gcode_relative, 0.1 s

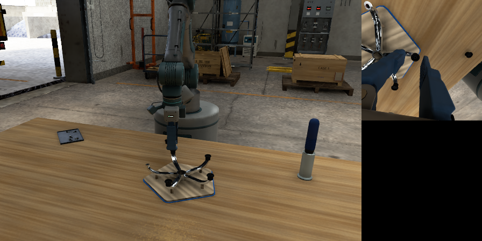R 494 97 850, -8 -1 -100, -96 -26 9, 38. Base. Camera 1384 407 1265, -90 -28 -34, -31 95 1

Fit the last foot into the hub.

G91 G1 X-0.2 Y0.2 Z8.9
